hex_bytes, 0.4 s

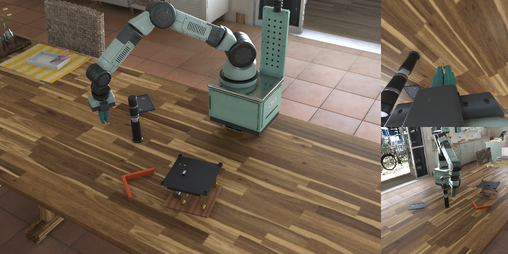R -394 1089 1608, -7 99 14, -91 0 -42, 6. Camera 1263, -2 58 82, 100 4 0

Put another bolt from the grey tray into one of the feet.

CA881173A7296EE446FFF
